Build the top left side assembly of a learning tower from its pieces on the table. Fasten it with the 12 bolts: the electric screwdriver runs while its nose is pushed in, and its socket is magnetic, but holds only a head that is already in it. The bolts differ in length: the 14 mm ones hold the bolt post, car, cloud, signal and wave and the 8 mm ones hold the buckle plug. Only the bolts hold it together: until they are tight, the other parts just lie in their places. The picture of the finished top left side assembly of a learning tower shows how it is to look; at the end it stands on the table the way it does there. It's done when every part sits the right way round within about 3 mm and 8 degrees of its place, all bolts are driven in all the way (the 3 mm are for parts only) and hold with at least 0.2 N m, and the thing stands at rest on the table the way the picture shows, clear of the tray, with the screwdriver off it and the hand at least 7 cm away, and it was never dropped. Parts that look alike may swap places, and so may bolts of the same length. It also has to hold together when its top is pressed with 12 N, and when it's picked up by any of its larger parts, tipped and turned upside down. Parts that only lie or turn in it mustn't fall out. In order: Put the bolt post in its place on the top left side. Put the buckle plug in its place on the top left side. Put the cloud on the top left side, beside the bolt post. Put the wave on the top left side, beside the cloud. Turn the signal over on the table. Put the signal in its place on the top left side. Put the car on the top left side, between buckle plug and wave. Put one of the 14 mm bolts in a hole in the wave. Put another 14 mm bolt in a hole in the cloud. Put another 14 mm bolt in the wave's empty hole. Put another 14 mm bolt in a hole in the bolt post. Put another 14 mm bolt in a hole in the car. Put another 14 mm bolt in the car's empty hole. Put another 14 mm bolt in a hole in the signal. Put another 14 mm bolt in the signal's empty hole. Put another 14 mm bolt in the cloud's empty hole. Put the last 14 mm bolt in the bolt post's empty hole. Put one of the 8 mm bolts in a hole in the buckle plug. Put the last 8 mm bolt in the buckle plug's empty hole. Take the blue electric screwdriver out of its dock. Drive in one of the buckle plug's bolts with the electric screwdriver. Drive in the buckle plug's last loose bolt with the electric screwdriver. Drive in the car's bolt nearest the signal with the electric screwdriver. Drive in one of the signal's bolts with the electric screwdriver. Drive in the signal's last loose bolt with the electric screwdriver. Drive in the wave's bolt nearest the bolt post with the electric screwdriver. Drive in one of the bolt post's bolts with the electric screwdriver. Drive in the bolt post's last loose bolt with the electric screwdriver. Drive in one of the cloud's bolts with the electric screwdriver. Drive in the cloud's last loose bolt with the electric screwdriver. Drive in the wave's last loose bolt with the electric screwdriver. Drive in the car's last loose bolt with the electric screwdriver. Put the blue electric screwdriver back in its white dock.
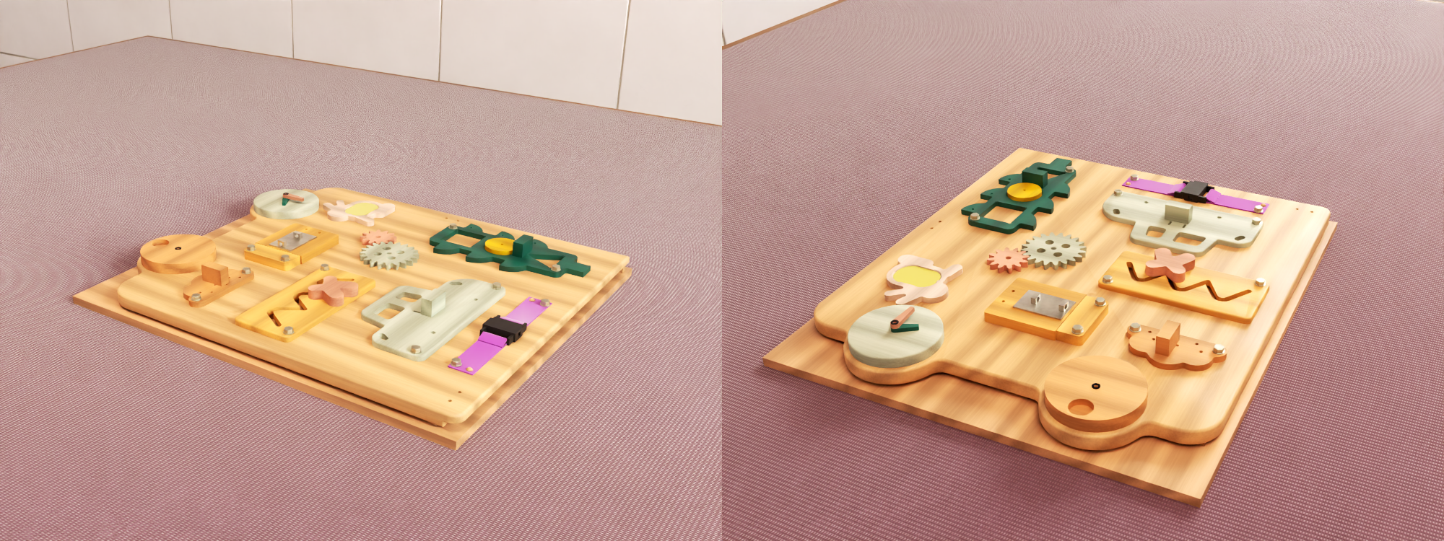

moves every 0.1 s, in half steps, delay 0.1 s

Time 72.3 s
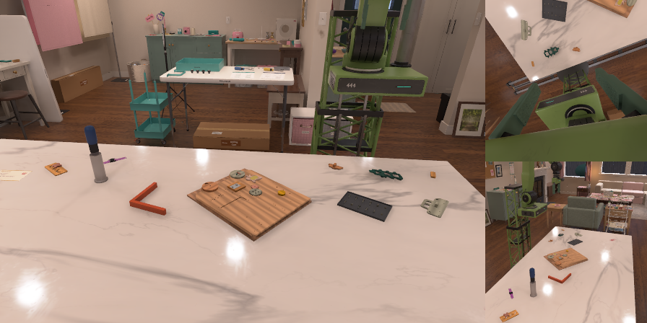C527 R611520517500600501403500524104e629367588

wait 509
B500497505
B500491516
B500484529
B500477541
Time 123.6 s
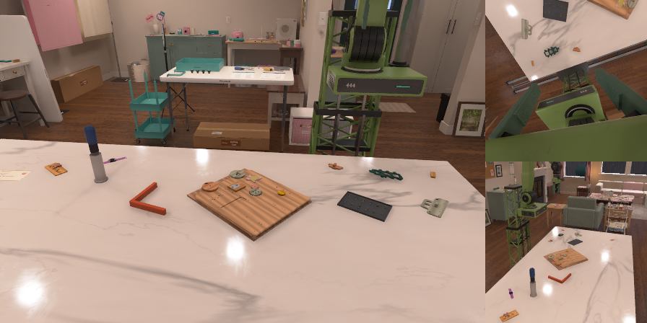C527 R612520516500600501402499519104e627367588

B499470552
B497465561
B495461568
B493458573
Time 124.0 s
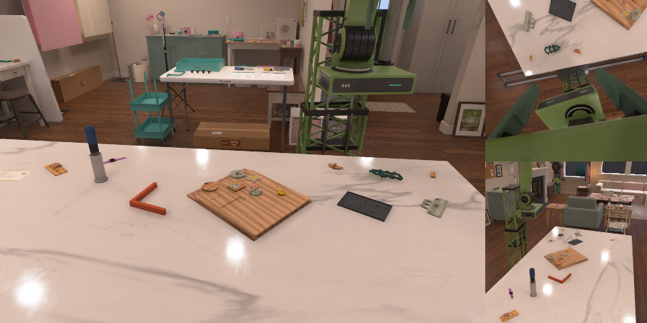C527 R614520516499600501400499501104e617367589

B490457576
B488458575
B487461572
B485465568
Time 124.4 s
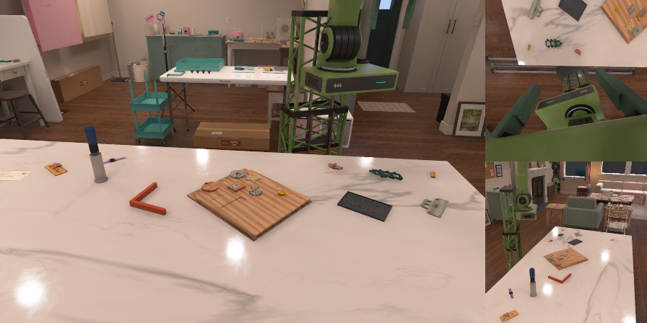C527 R618520520499600501402499479104e603367592

B485470561
B486475552
B488480541
B491486529
